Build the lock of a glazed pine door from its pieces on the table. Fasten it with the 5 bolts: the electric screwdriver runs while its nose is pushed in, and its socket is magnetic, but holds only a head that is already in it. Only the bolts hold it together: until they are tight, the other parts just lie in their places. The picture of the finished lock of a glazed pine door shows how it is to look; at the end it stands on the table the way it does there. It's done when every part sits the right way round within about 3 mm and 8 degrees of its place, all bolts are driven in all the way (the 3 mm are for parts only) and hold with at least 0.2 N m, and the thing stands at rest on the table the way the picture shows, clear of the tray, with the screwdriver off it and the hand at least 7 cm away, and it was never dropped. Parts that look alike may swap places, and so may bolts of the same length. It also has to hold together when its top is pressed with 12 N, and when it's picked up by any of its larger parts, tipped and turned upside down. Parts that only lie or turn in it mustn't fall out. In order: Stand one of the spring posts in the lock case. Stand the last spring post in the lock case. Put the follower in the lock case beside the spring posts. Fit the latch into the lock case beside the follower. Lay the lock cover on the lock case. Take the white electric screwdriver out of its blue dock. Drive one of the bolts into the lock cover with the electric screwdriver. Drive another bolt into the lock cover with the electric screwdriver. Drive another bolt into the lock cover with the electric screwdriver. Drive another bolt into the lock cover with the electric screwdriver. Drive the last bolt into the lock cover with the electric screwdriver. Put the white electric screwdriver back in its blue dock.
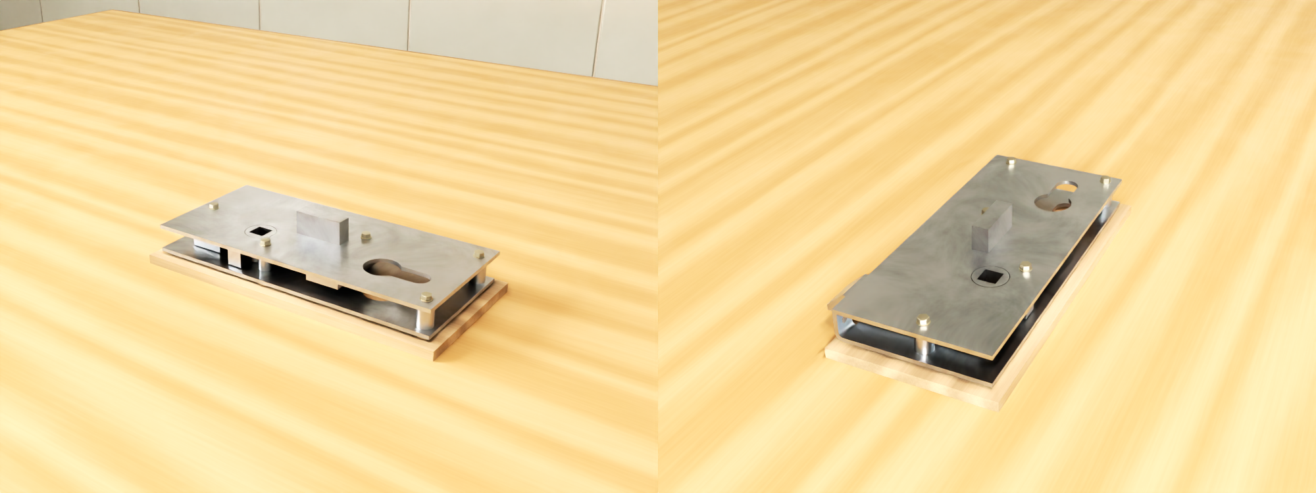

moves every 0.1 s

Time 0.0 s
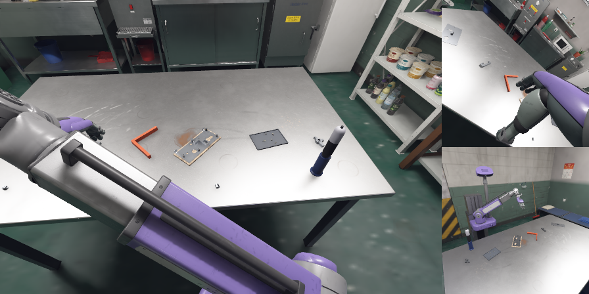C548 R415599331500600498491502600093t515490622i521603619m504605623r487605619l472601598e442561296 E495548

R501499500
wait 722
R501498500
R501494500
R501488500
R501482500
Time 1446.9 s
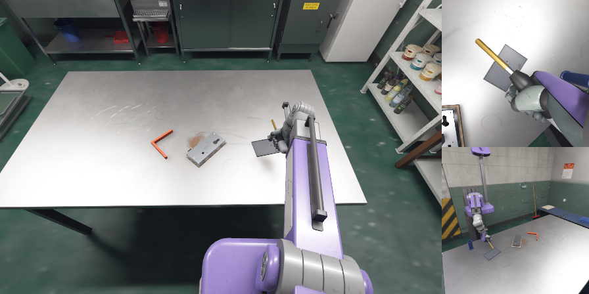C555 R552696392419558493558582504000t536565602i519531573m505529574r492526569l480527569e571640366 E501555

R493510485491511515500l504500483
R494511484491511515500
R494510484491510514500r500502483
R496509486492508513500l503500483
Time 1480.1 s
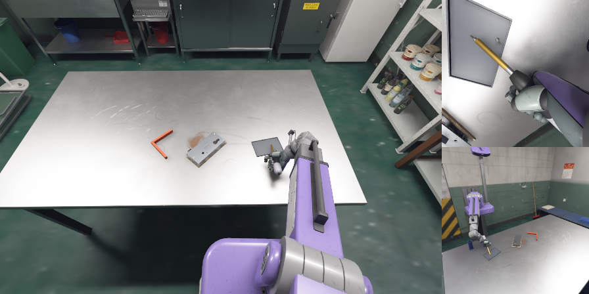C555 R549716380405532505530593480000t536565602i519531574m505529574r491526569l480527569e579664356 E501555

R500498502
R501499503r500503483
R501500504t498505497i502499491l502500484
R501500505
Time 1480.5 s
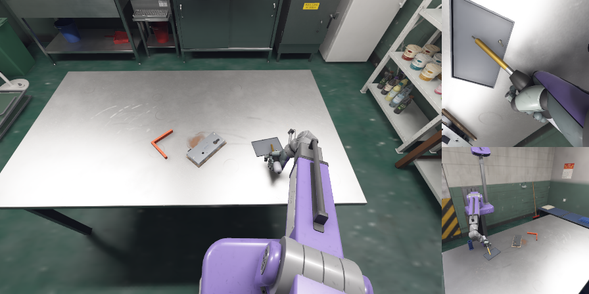C555 R549716381405532504530593480000t536565602i519531574m505529574r491526569l480527569e579664358 E501555

R500501506
R500500507l503500484
R501500508499500500500
R501499508
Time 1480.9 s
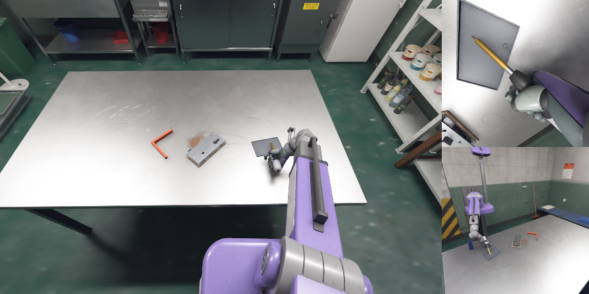C555 R549717384405532504530593480000t536565602i519531574m505529574r491526569l480527569e579665360 E501555

R501499507i501499490r500502483
R501499505
R501499504
hold
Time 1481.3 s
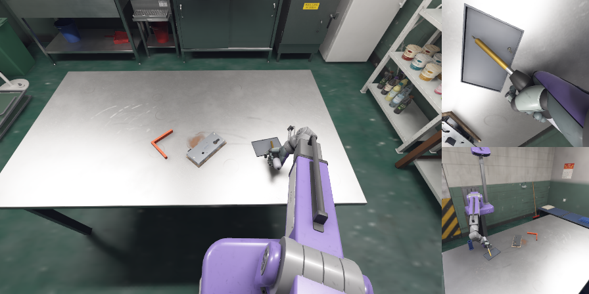C555 R550717386405532504530593480000t536565602i519531573m505529574r492526569l480527569e580665362 E501555

R500499501
hold
Ri500499491
hold
Rr501503483l503500483
hold
hold
hold
hold
Rr500502483
hold
hold
hold
Ri501499491
hold
Rr499502483
hold
hold
hold
hold
hold
hold
Rr500502483
hold
hold
hold
hold
hold
hold
Rr501503483
hold
hold
hold
hold
Rr500502483
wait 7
Rr499502483l502500483
hold
hold
hold
hold
Ri502499491l503500483
hold
Rr500503483
hold
hold
Ri501499490
hold
hold
Rr500502483
Rt498504497
Rl503500483
hold
Ri500499491
R501499501
hold
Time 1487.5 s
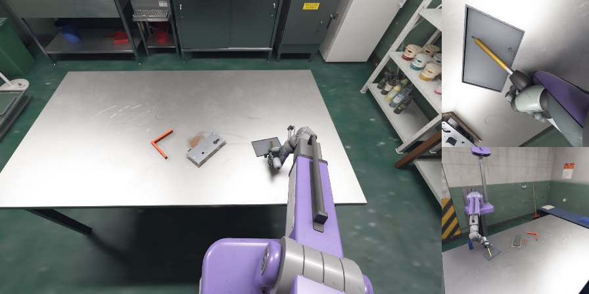C555 R550717387405532504530593480000t536565601i519531574m505529574r492526569l480527569e580665363 E501555

R501499503
R500499503r501503483
R500499504t499505498
R500499503
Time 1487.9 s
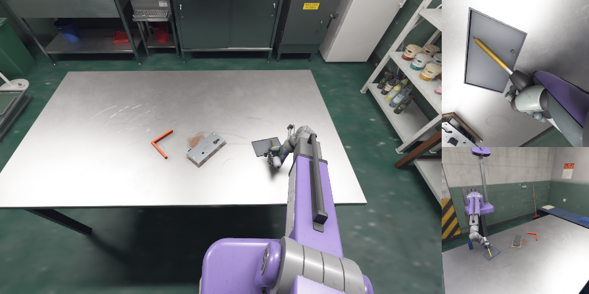C555 R550717388405532504530593480000t536565602i519531573m505529574r492526569l480527569e580665364 E501555

R500499502
R500499501t498505497
R500500501r500502483
hold
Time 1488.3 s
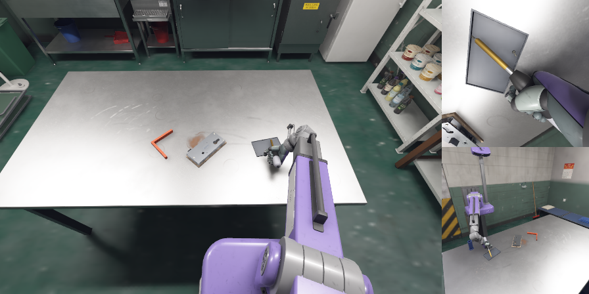C555 R550717389405532504530593480000t537565602i519531573m505529574r492526569l480527569e580665365 E501555

R501500501
R501499501
Ri501499491
R500499500
Rr500502483
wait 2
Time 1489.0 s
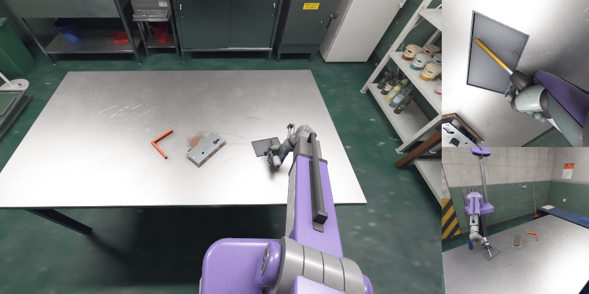C555 R550717389405532505530593480000t537565602i519531574m505529574r491526569l480527569e580665365 E501555

hold
Rr499502483
hold
hold
Rt497505497
hold
hold
hold
Rr500502483
hold
hold
hold
hold
hold
Rr501503483
hold
hold
hold
hold
hold
Rt498506497r500502483
hold
hold
hold
hold
hold
Rr499502483
hold
hold
hold
hold
hold
hold
Rt498505497r500502483
hold
hold
hold
hold
hold
Rr501503483
hold
hold
hold
hold
Rr500502483
hold
hold
hold
hold
hold
hold
Rr499502483
hold
hold
hold
hold
hold
hold
Rr500503483
hold
hold
hold
hold
hold
hold
Rr500502483
hold
Rl502499482
hold
hold
hold
hold
Rr501503483l503500482
hold
Rt499505496
Rl503500482
hold
Rr500502483
Rt498505498
hold
hold
hold
Rt498505497
Rr499502483
hold
hold
hold
hold
hold
Rt497505497
hold
hold
Rr500503483
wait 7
Rr501502483
hold
R500499500
hold
R500498500
Rr500502483
R500496499
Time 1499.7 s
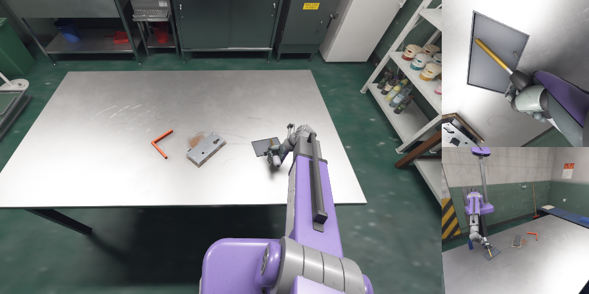C555 R550716389405532505530593480000t536565601i519531574m505529574r492526569l480527569e580665366 E501555

R500495498
R500495495
R501496494
R501496495
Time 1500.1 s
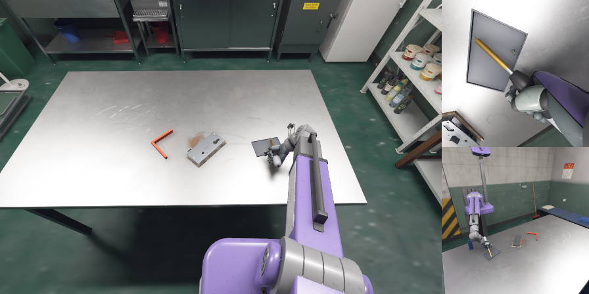C555 R550715388405531504530593479000t536565601i519531574m505529574r492526569l480527569e580664364 E501555

R501497496
hold
Rr499502483
hold
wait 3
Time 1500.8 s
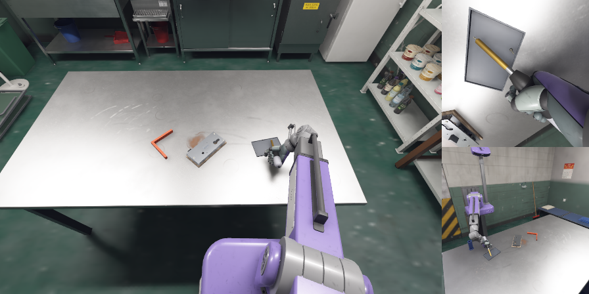C555 R550715387405531504530593479000t536565601i519531574m505529574r491526569l480527569e580663364 E501555

hold
hold
Rr500503483
Rl503500483
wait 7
Rr501502483
hold
hold
hold
hold
hold
Rr500502483
hold
hold
hold
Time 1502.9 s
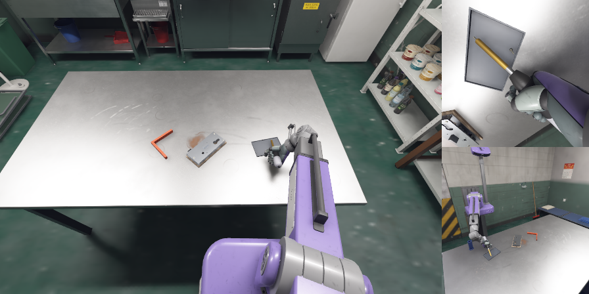C555 R550715387405531504530593479000t536565601i519531573m505529574r491526569l480527569e580663364 E501555

hold
Ri501499490
Rr499502483
hold
hold
hold
hold
hold
Rt498505498
Rr500503483
hold
Rt498505497
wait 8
Rr501503483
hold
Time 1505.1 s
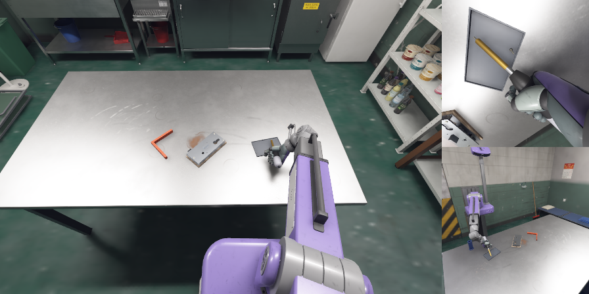C555 R550715387405531504530593479000t536565602i519531573m505529574r492526569l480527569e580663364 E501555

hold
hold
Rr500502483
hold
hold
hold
hold
hold
Ri500499491r499502483
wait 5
Ri501499491
Rt498505496r500503483
hold
hold
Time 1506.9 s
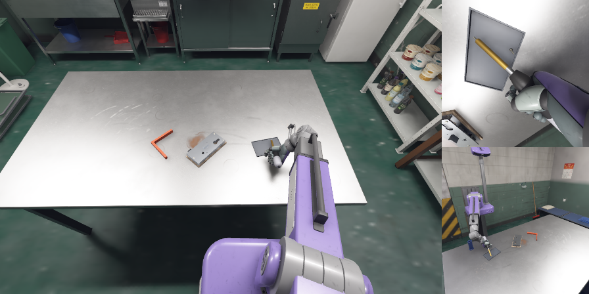C555 R550715387405531504530593479000t536566601i519532574m505529574r492526569l480527569e580663364 E501555

hold
Rt498504498
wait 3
Rt498504498
Rr501503483
hold
Rt498503499
hold
Ri501499491
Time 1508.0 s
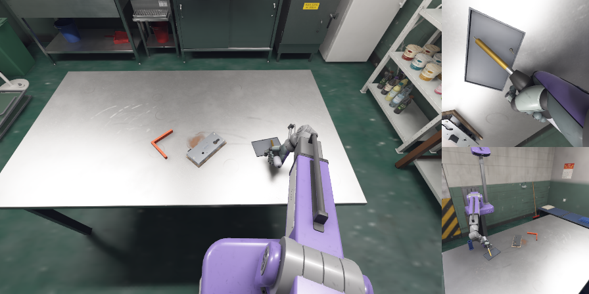C555 R550715387405531504530593479000t536565602i519532574m505529574r492526569l480527569e580663364 E501555

Rr500502483l502500483
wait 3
Rl503500483
Rt498504498
Rr499502483
R500496499
R500493499
R497487500500501499500
R494481502498502500500
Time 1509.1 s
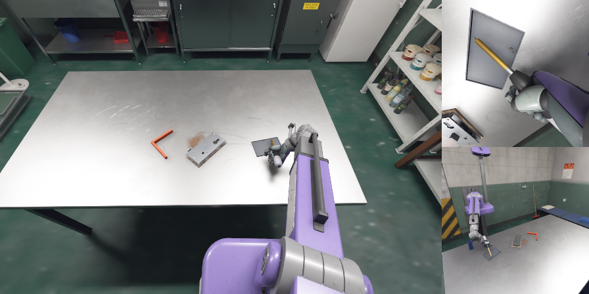C555 R550713387405531504530593479000t536565602i519531574m505529574r491526569l480527569e580662364 E501555

R488475507496504500500
R482472513493507501500
R473470519490509501500r500503483
R466471523488511502500
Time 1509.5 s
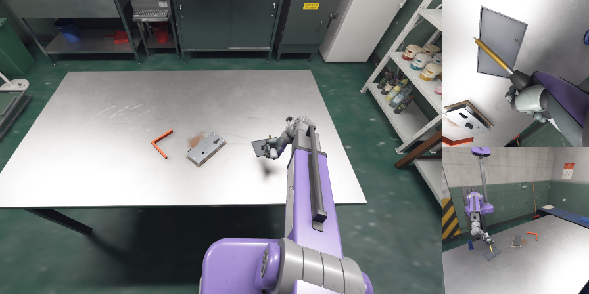C555 R543703392405531509527591469000t536565602i519531574m505529574r491526569l480527569e575654368 E501555

R462472523486512503500i502499491
R461474521486513504500
R462478517485512505500t498505497
R462480514485512506500
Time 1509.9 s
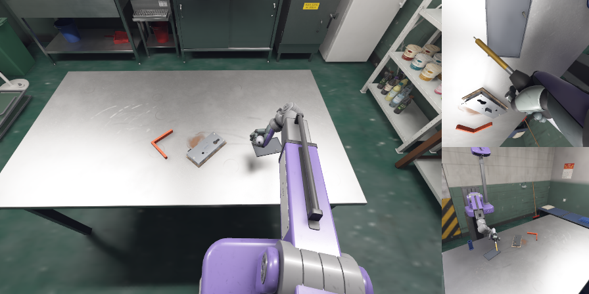C555 R529694400406530518517584449000t536565602i520531574m505529574r492526569l480527569e565648377 E501555

R461482512485512507500l503500483
R461483509485511507500i501499490
R461483506485511508500
R461484503484511509500r500502483
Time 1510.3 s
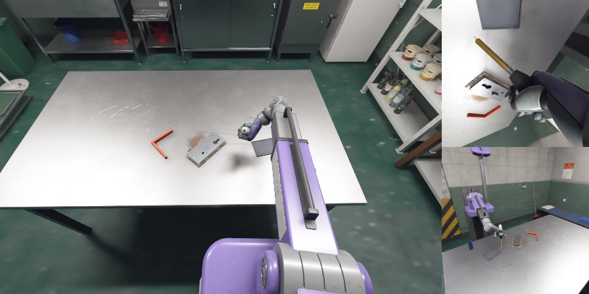C555 R514688404407527526502573431000t536565602i519531574m505529574r492526569l480527569e555646382 E501555

R460484501485510509500
R458485500485509510500
R457486500485509510500i500499491
R457488498485509511500
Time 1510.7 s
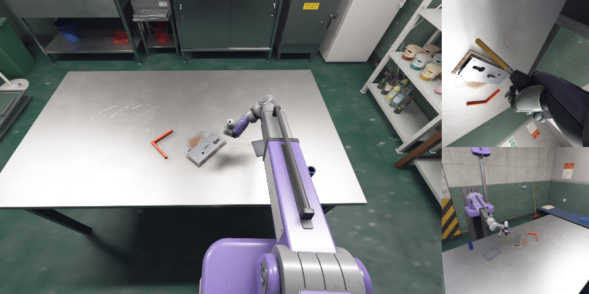C555 R498682405408522532485557419000t536565602i519531574m505529574r492526569l480527569e546647384 E501555

R457489495485508511500
R457491491485507512500
R456494489485506512500
R458499488486505512500
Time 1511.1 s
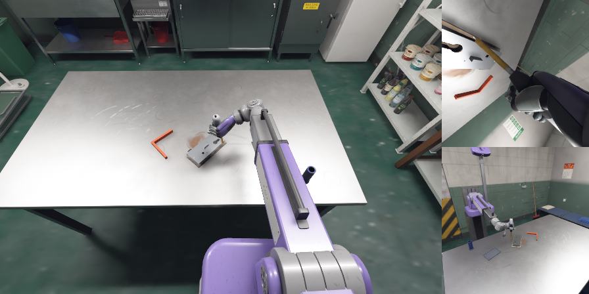C555 R481679403408516537470536412000t536565602i519532574m505529574r492526569l480527569e535651382 E501555

R463503488489503510500
R471508489491502508500
R482509492494501505500
R492509494
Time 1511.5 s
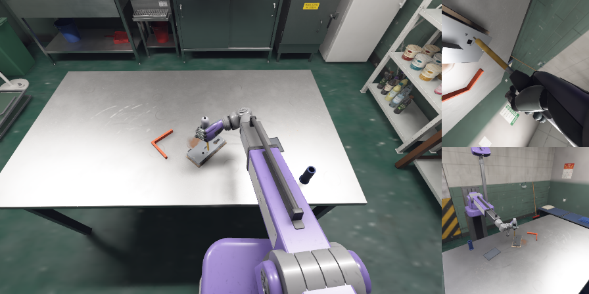C555 R469681399408510538464521409000t536565602i519532574m505529574r492526569l480527569e527659380 E501555

R499506497
R501505497500500500500
hold
hold
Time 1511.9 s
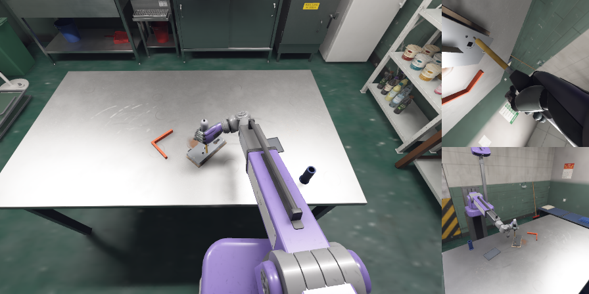C555 R468684398408509538464520409000t536565602i519532574m505529574r492526569l480527569e527661379 E501555

hold
hold
hold
Rr501503483
Ri501498490
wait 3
Rr500502483
hold
Ri501499491
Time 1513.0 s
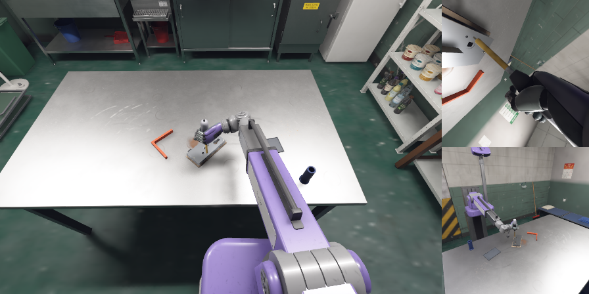C555 R468684398408509538464520409000t536565602i519531573m505529574r492526569l480527569e527661379 E501555

hold
Rr499502483
hold
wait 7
Rr500503483
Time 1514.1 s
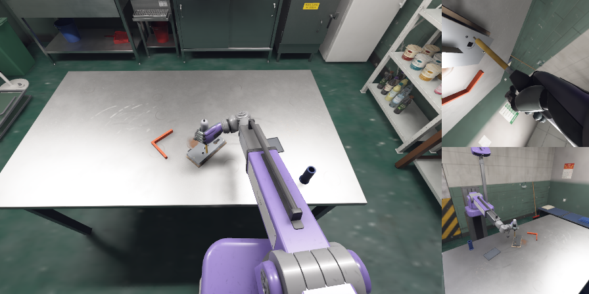C555 R468684398408509538464520409000t536565602i519531573m505529574r491526569l480527569e527661379 E501555

hold
hold
hold
hold
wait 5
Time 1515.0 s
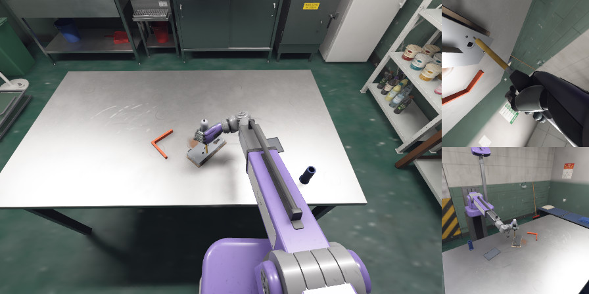C555 R468684398408509538464520409000t536565602i519531573m505529574r492526569l480527569e527661379 E501555

hold
hold
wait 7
Rl502500484
hold
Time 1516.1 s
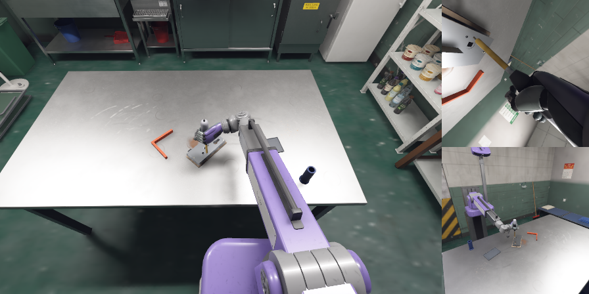C555 R468684398408509538464520409000t536565602i519531573m505529574r492526569l480527569e527661379 E501555

hold
hold
Rl503500484
hold
Rr501503483
hold
hold
hold
Ri500499491r500502483
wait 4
Ri501499491r499502483
Rt498506497
hold
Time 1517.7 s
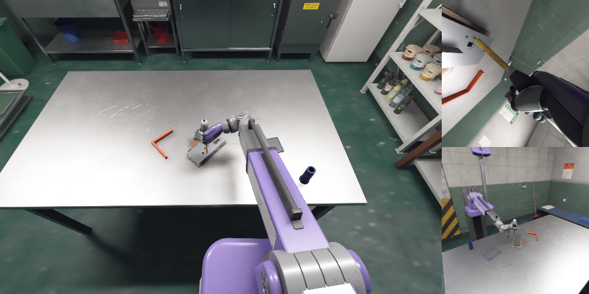C555 R468684398408509538464520409000t536565602i519531573m505529574r491526569l480527569e527661379 E501555

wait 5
Rt498505497
Rr500503483
Rl503500483
hold
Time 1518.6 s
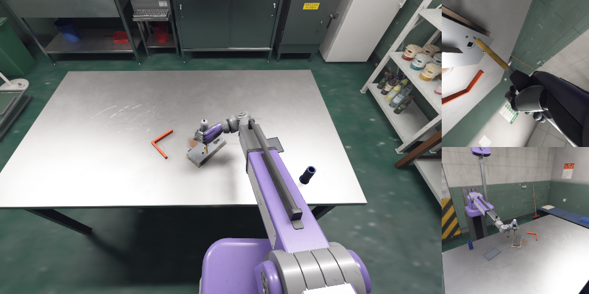C555 R468684398408509538464520409000t536565602i519531574m505529574r492526569l480527569e527661379 E501555

hold
hold
hold
hold
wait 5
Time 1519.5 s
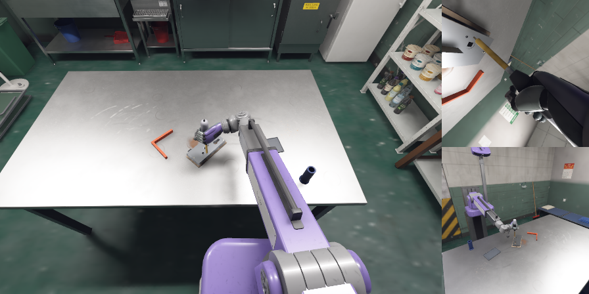C555 R468684398408509538464520409000t536565602i519531574m505529574r492526569l480527569e527661379 E501555

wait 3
Rt497505496
hold
R501499500
R501499502l503500484
R501500504t498504498
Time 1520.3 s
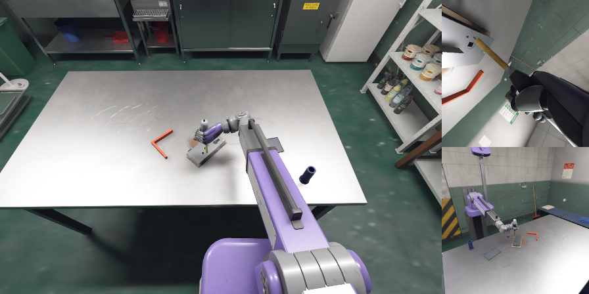C555 R468684399408509538464520409000t536566601i519531574m505529574r492526569l480527569e527662380 E501555

R501500504
R501501504
R501501502
R501501501t498504498
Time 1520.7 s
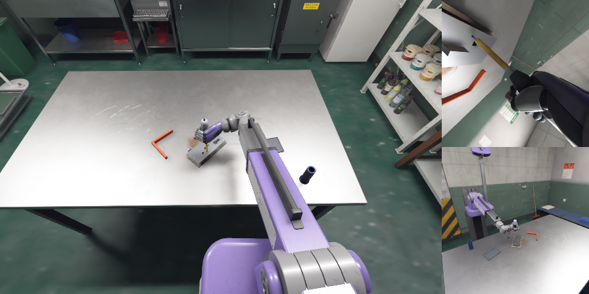C555 R468685400408509538464520409000t536566601i519531574m505529574r492526569l480527569e527662381 E501555

R500501500r500503483
R500501499t498504499
R500501499
R501500498l502500484
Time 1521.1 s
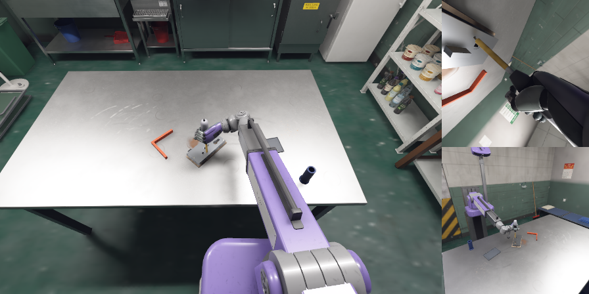C555 R468686400408510538464520409000t536565602i519531573m505529574r492526569l480527569e526663381 E501555

R501500499
R501500500
hold
hold
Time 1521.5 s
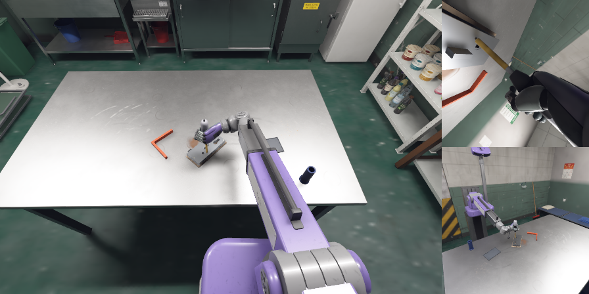C555 R468687401408510538464520409000t536566601i520531574m505529574r492526569l480527569e526664382 E501555

hold
Rt498505497
Rl503500484
hold
Ri502499491
hold
Rt498505496
R501499499i501499491
R500500499
R500502500
R500503500t498504498
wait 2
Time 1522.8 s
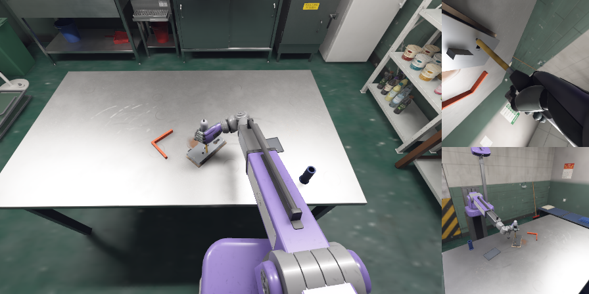C555 R468687401408511538464520409000t536566601i519531574m505529574r492526569l480527569e526664382 E501555

R500501500
R500502500
Ri500499491
hold
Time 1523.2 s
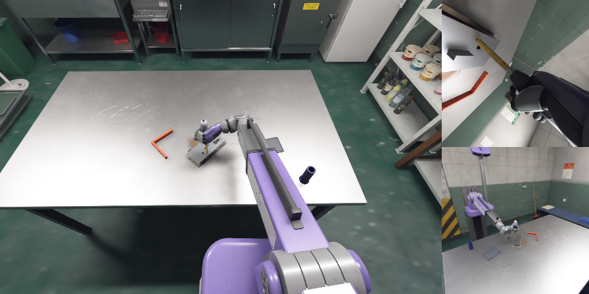C555 R468688401408511538464520409000t536566601i519531574m505529574r492526569l480527569e526664382 E501555

R500501500t498504498
R500502500
hold
hold
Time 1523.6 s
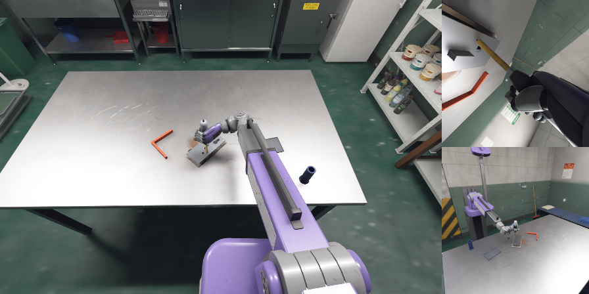C555 R468688401408512538464520409000t536565601i519531574m505529574r492526569l480527569e526664382 E501555

R500502500
hold
Rt498504499
Ri501499491
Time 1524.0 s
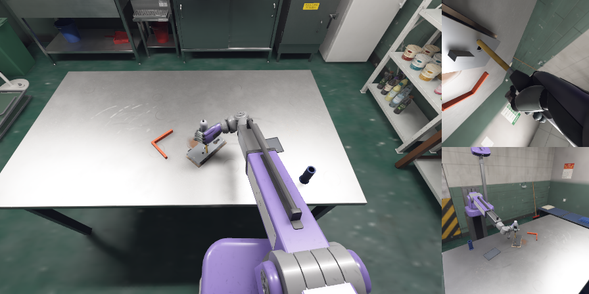C555 R468688401408512538464520409000t536565602i519532574m505529574r492526569l480527569e526664383 E501555

R500502500
hold
Rl503500483
R500502500t497505497
